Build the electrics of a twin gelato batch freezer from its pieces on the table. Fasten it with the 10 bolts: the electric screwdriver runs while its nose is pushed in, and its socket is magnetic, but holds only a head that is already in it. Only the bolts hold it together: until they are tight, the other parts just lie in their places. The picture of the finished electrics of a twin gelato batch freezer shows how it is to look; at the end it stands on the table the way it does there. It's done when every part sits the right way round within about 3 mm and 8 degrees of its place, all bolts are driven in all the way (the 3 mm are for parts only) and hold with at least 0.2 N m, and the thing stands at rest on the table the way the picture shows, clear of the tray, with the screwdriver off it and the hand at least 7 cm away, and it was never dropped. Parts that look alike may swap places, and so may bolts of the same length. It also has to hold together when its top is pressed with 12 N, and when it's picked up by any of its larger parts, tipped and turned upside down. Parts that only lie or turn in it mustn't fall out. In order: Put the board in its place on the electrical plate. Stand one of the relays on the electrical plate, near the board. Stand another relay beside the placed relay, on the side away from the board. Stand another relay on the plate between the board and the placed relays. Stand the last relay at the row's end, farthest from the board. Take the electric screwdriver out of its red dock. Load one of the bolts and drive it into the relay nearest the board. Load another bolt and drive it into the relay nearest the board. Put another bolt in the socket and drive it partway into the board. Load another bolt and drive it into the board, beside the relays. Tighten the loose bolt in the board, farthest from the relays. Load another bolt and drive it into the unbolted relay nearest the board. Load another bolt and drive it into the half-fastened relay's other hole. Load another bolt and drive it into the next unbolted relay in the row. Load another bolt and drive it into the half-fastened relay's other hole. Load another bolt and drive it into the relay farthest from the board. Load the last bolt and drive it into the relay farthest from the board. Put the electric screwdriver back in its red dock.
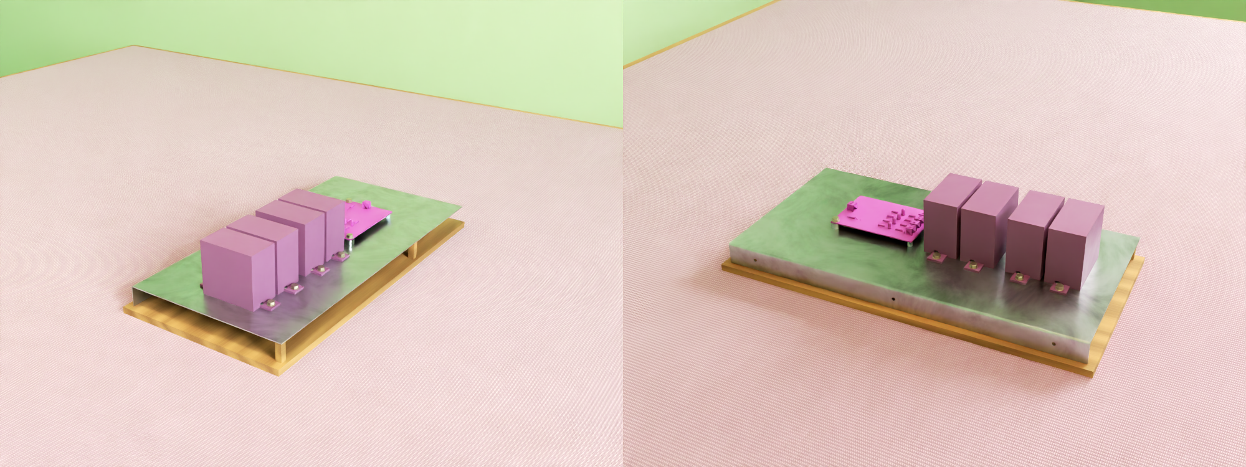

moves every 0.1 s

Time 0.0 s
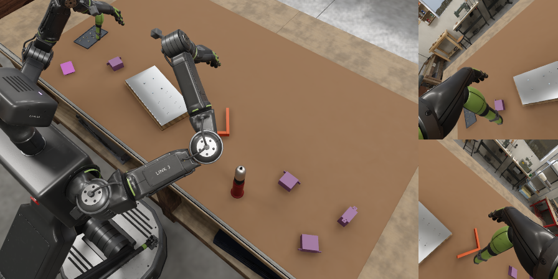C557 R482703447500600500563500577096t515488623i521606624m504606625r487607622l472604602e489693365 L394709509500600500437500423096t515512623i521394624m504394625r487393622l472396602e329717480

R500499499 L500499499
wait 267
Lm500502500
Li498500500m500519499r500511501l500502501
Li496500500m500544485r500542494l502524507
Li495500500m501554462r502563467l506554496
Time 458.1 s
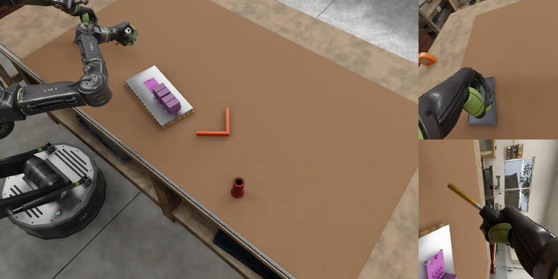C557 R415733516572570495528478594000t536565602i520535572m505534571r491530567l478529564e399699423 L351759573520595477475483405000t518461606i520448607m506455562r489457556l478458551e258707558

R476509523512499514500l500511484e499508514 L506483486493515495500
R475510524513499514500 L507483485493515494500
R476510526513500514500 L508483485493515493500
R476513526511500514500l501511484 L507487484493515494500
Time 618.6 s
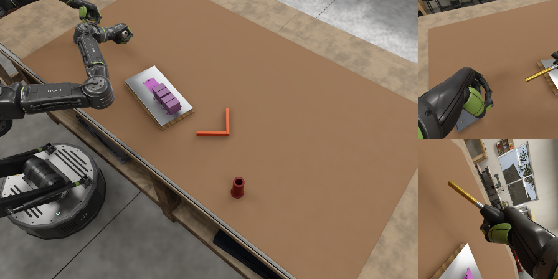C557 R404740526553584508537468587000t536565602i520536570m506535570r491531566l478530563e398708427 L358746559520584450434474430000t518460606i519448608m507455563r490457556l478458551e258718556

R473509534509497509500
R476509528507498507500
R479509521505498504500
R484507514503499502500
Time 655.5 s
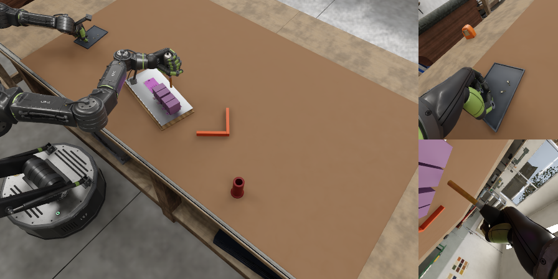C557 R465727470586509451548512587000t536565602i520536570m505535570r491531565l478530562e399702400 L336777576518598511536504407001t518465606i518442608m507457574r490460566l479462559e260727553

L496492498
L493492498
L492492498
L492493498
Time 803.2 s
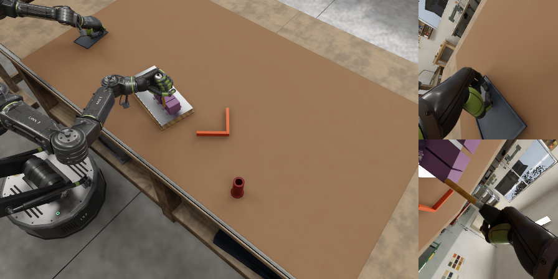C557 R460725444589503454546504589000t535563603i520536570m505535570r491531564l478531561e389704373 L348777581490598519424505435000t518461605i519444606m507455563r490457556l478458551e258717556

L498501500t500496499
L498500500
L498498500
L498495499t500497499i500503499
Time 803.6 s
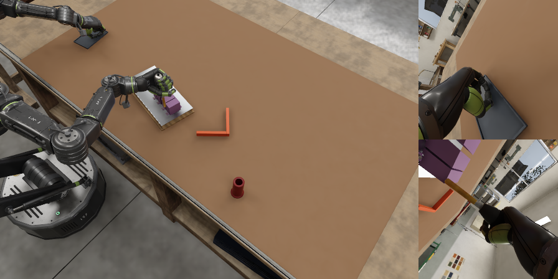C557 R460725444589503454546505589000t535563603i520536570m505535570r491531564l478531561e389704373 L348777581490598519424504435000t518459605i519446607m507455563r490457556l478458551e258717556

L498493500500501500500
L498491500500503500500t500496498i500504498
L497493501500508500500
Rl502509490 L496495502500513500500t501496498i501504498
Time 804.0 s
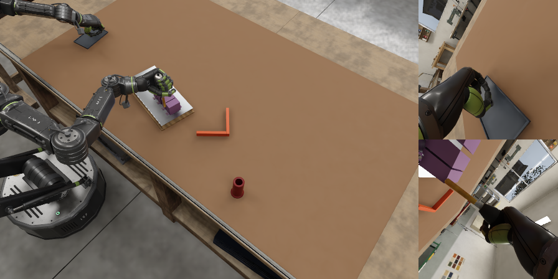C557 R460725444589503454546504589000t535563603i520536570m505535570r491531564l478531561e389704373 L348775581490598519420504440000t517459605i519446607m507455563r490457556l478458551e256716557

L495497503500516499500
L495498502500518499500
L494499502500519500500
L494499503500519500500
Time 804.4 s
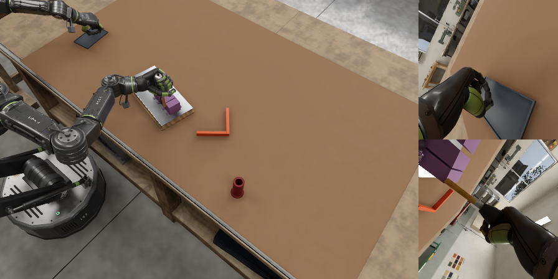C557 R460725444589503454546504589000t535563603i520536570m505535570r491531564l478531561e389704373 L346774582496598521407504463000t518459605i519446607m507455563r490457556l478458551e250715558

L495499503499518500500e491494503
L495500503499517500500
L496501502500514500500
Ri500508487 L496502502500510499500
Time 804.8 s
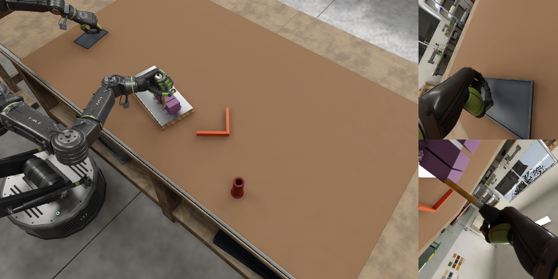C557 R460725444589503454546505589000t535563603i520536570m505535570r491531564l478531561e389704373 L345775584500598521401504484000t518459605i519446607m507455563r490457556l478458551e247713559

L497504501
L498504500
Rt499503498r498510490 L499503499
Rt499504498
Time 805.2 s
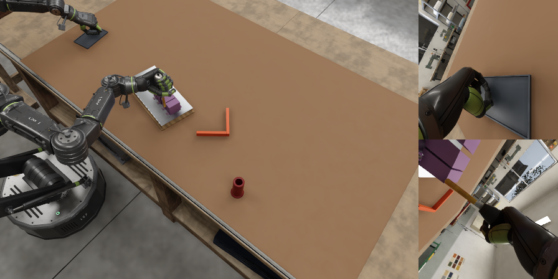C557 R460725444589503454546504589000t535563603i519536570m505535570r491531564l478531561e389704373 L345777584502598521401505491000t518459605i519446607m507455563r490457556l478458551e246715559

hold
Rt499504498i501508486 L499500500500501500500
Rt499504497
Rt499505497r499510490
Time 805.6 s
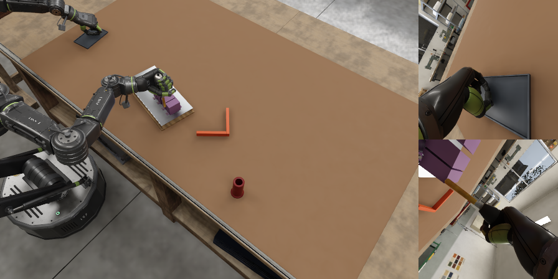C557 R460725444589503454546504589000t535564603i519536570m505535570r490531564l478531561e389704373 L345777584502598521400504491000t518459605i519446607m507455563r490457556l478458551e246715559

hold
Lt500498499i500502499
Rt498505497 L498498499t500499500i500501500
Ri502507486 Lt500502500i500498500
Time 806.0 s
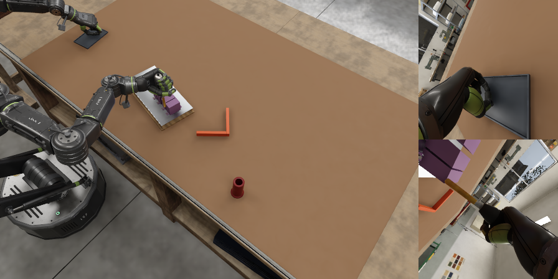C557 R460725444589503454546504589000t535564602i519536570m505535570r491531564l478531561e389704373 L344777584502598521400504491000t518459606i519446607m507455563r490457556l478458551e246715559

L498498500
Rt499504498 L499497500
Rt499502499 L499496500t500502500i500498500m500501505r500502504l501502502
L499495500t500505501i499496501m500501506r500501503l500502505
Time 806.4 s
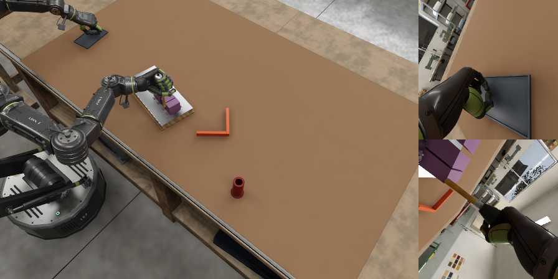C557 R460725444589503454546504589000t535563603i520536570m505535570r491531564l478531561e389704373 L344776584502598521400504491000t518462605i519443607m507456566r490458558l479460552e246715559

Rt499502499r499510490 L499492500m500500506r500502506l501502505
L499491500t500505501i499496501m499500506r500501504l500501502
L499493500m499500505r500500504l500500502
L498494500m500501503r500500502l500500502
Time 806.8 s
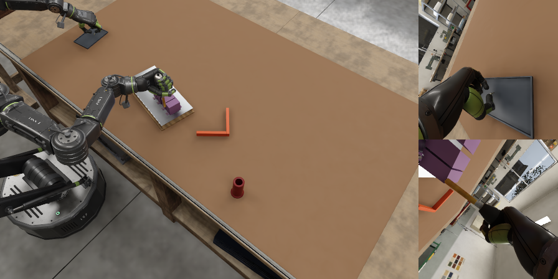C557 R460725444589503454546504589000t535563603i520536570m505535570r491531564l478531561e389704373 L345773584502598521400504491005t518467606i518439608m506456573r490459563l478461557e246713559

L498493500m500500502r500500502
L499493500r500500502l500500502
Ri501508487 L499496500r500500502
Rm500508487 Lr500501501
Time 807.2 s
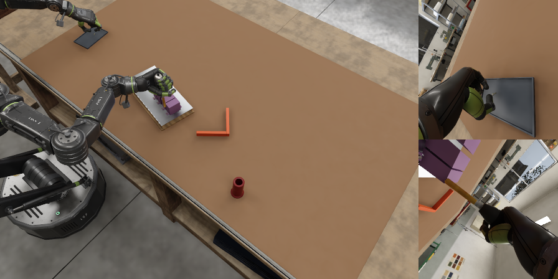C557 R460725444589503454546504589000t535563603i520536570m506535569r491531564l478531561e389704373 L345771584502598521400504491005t518468607i518438608m506457574r490460566l478461559e246712560

hold
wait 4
L498499500500499500500
L498499499500497499500
Rm499508488 L498499499500495498500
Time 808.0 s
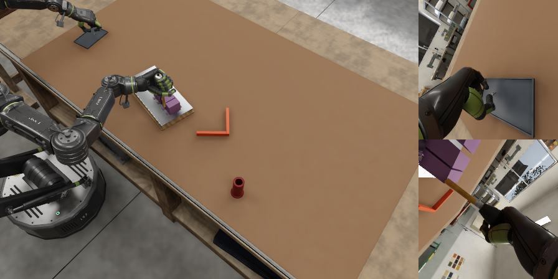C557 R460725444589503454546504589000t535563603i520536570m506535569r491531564l478531561e389704373 L344771584503598521401505488005t518468607i518438608m506457574r490460566l478461559e245713560

L498499499499491497500
Rl501510491 L497499499498487496500e496500500
L496499499497484495500
L496499498497483494500t500498500i500501500
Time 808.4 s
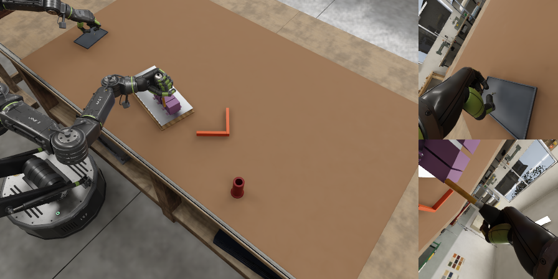C557 R460725444589503454546504589000t535563603i520536570m505535570r491531564l478531561e389704373 L343772583505598518406510469005t518468607i518438608m506457574r490460566l478461559e243713560

L497500498498482494500t500497498i500504498m500500499l501500500
Rm500508488 L497499499498482494500t500493497i501508496m500500497r500500497l501500498
L497500499497482495500t501490495i502510494m500500497
L496499499496481495500t501491496i502509496m500500497r500500497l501500497
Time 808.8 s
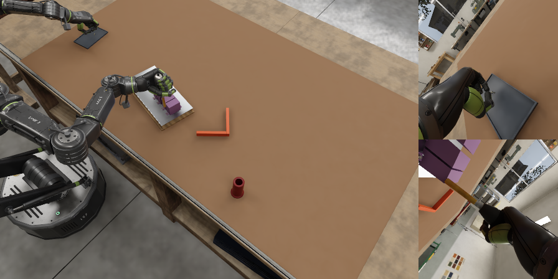C557 R460725444589503454546504589000t535563603i520536570m505535570r491531564l478531561e389704373 L343772583508598517417516447000t518461603i519446604m506457571r490460564l479461557e242717559

L497499498496482495500t501494498m500500497r500500497
Ri500508486l501509490 L496500499497482495500t499505502i498494504m500500502r500500502l500500502
L497499499497482495500t499506503i498494504m500500505r500500502l500500502e506505498
L497500498496482495500r500500502
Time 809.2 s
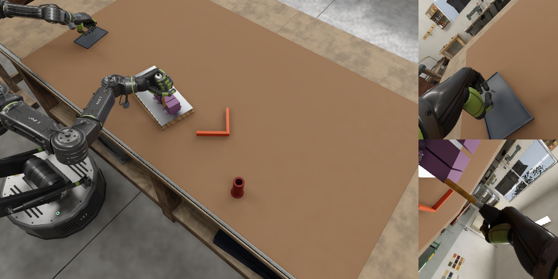C557 R460725444589503454546504589000t535563603i519536570m505535570r491531564l478531561e389704373 L342772582512598514438518423000t517463605i518442608m506457573r490460564l479461558e243721558

Rt499503498 L497499498496482496500r500500502l500500502
L496500499496482496500
Rt499504498i501507486 L496500499496482496500
L496500499496482496500
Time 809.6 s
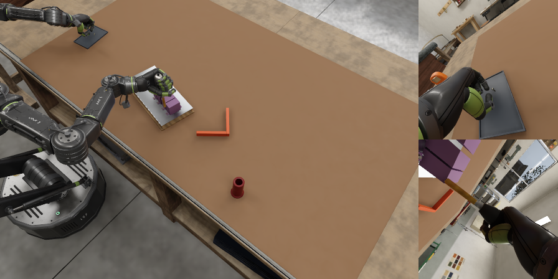C557 R460725444589503454546504589000t535563603i519536570m505535570r491531564l478531561e389704373 L341772582514598511462516409001t517465606i518442608m506457574r490460566l479461560e246724557

Rt498504497 L497499499496482496500
L497500498495482496500
Rt498505497 L496500498495482496500e511502497
L496499499495482497500
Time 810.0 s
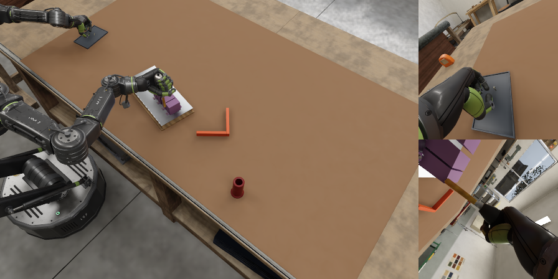C557 R460725444589503454546504589000t535564602i520536570m505535570r491531564l478531561e389704373 L340773581518598508489510401001t517465606i518442608m506457574r490460566l479461560e250726555

L497498499496483497500
Rt498505497 L497499498496486497500
Ri502507486 L496499500497489498500
L497499500498493499500
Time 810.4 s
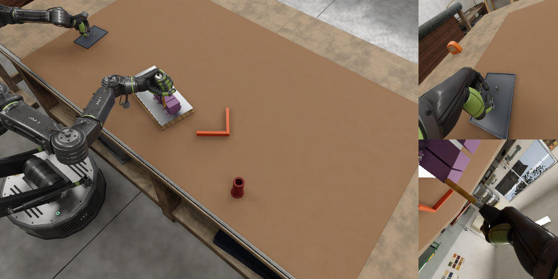C557 R460725444589503454546505589000t535564602i520536570m505535569r491531564l478531561e389704373 L339772580520598507509505401001t517465606i518442608m506457574r490460566l479461560e254727554

Rt499503499 L499499500499497499500
Rt499502499
L498499500500500500500
Rt499502499
hold
L499499500
hold
hold
Ri501508487
hold
hold
hold
Rr499510491
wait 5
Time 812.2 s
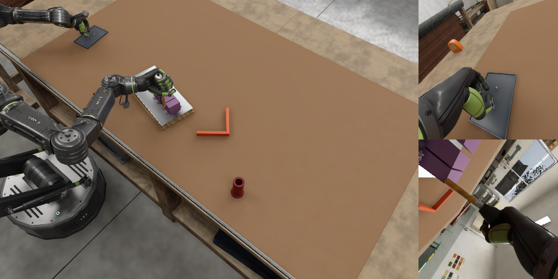C557 R460725444589503454546504589000t535563603i520536570m505535570r491531564l478531561e389704373 L339772580520598507511504401001t517465606i518442608m506457574r490460566l479461560e255728554

L499500500500499500500
L500501500500498500500
Rm500508489 L501502500500497500500
L502502500500496500500
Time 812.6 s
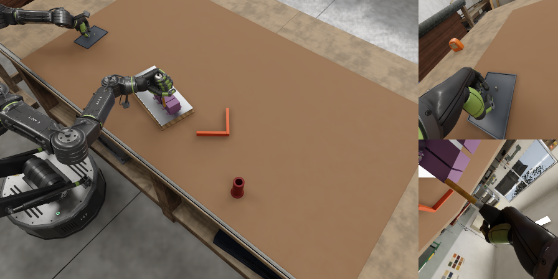C557 R460725444589503454546504589000t535563603i520536570m506535570r491531565l478531561e389704373 L340773581520598507514504401001t517465606i518442608m506457574r490460566l479461560e256728553

Rr499510490 L502503500500495500500
L502503501500495500500
L502503501500495500500
L502503501500495499500
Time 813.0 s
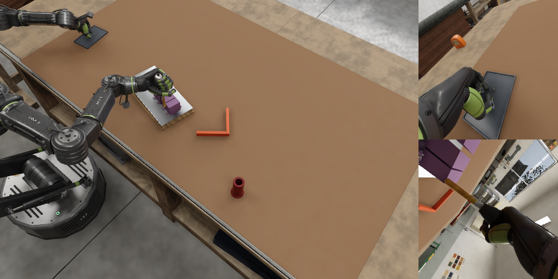C557 R460725444589503454546504589000t535563603i520536570m506535570r491531564l478531561e389704373 L341775581519598508521504402001t517465606i518442608m506457574r490460566l479461560e260729552

L501503500500496499500
Ri500508486m499508488 L500502500500498500500
L499502500
L499502501
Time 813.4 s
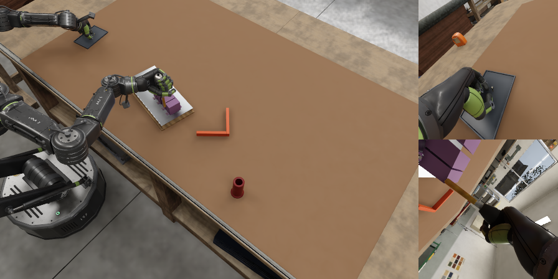C557 R460725444589503454546504589000t535563603i519536570m505535570r491531564l478531561e389704373 L342777581519598509524504403001t517465606i518442608m506457574r490460566l479461560e261730551

Rt499503498 L499502500
L499501500
Rt499504498i501507486 L499502500
Rt499504498m500508488 L499503500
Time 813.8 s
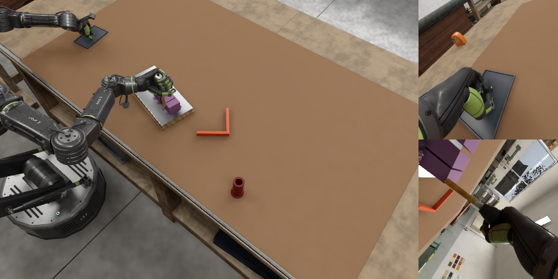C557 R460725444589503454546504589000t535563603i519536570m505535570r491531564l478531561e389704373 L342778581519598509524504403000t517464606i518442608m506457574r490460566l479461560e261730551

L499499500
Rt498504497 Lt500500501
Rt498505497
Rl502509490
hold
Rt499502499i502507486 L498499500
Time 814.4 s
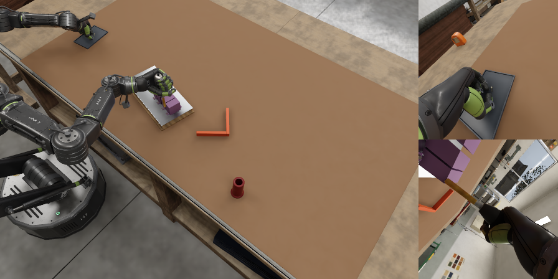C557 R460725444589503454546504589000t535564603i520536570m505535570r491531564l478531561e389704373 L342777581519598509524504403000t517464606i518442608m506457574r490460566l479461560e261730551

Rr498510490
L499500501
Rt499502499 L501500502
L503500502
Rr499510490 L504499502t501501501
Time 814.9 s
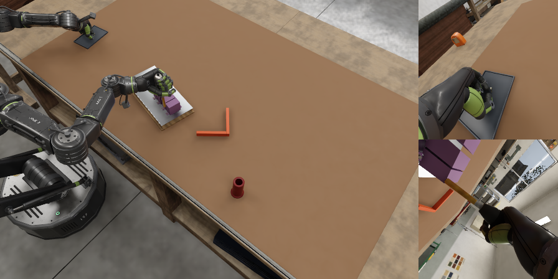C557 R460725444589503454546504589000t535563603i520536570m505535570r491531564l478531561e389704373 L342777582519598509524504403000t517464606i518442608m506457574r490460566l479461560e262730550

L504499501t501501501
Rl501509490 L504499501
L504500500
Ri501508486 L504500499
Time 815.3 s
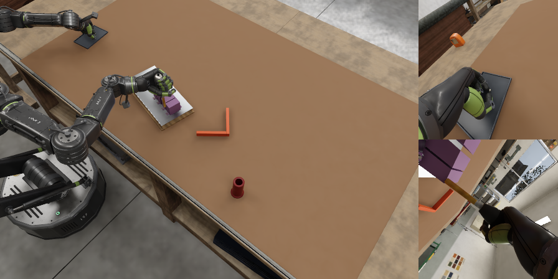C557 R460725444589503454546504589000t535563603i520536570m505535570r491531564l478531561e389704373 L345777583519598509524504403000t518464606i518442608m506457574r490460566l479461560e264730550

L503500498
L502500498
hold
hold
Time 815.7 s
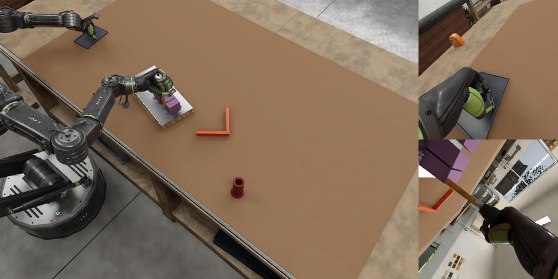C557 R460725444589503454546504589000t535563603i520536570m505535570r491531564l478531561e389704373 L346777582519598509524504403000t518464606i518442608m506457574r490460566l479461560e266730549

Lt500502501
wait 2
L499500499
L499502498
L499503498
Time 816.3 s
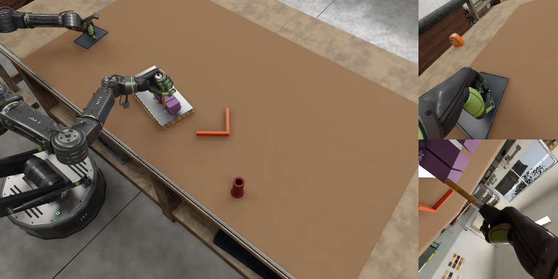C557 R460725444589503454546504589000t535563603i520536570m505535570r491531564l478531561e389704373 L346778582519598509524504403000t518463606i518442608m506457574r490460566l479461560e266730549

L499503498t499503502
Lt499498502i500505500
Lt500497501i501505500
Lt500498501i501505500
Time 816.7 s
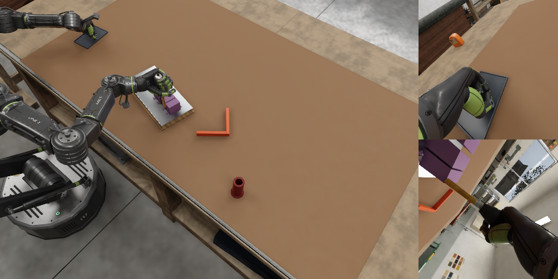C557 R460725444589503454546504589000t535563603i520536570m505535570r491531564l478531561e389704373 L346778581519598509524504403000t518461606i519445608m506457574r490460566l479461560e266730549

Lt500498501i501504500
Lt500498501i500503500
Lt500501500i500501499
Lt500498498i500503497m500500497r500499498l500500498
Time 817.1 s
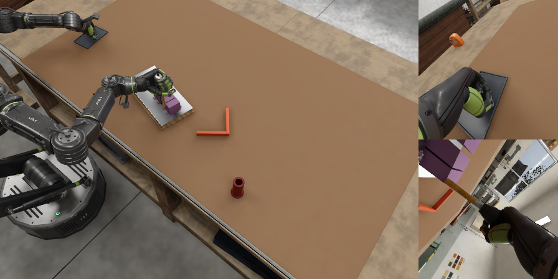C557 R460725444589503454546504589000t535563603i520536570m505535570r491531564l478531561e389704373 L346778581519598509524504403000t518460606i519447608m506457574r490460566l479461560e266730549

Ri500508487r499510490 Li501504497r500500497
Lm500500497r500500497l501500497
Lm500500497r500500497
Lm500500497r500500497l501499497
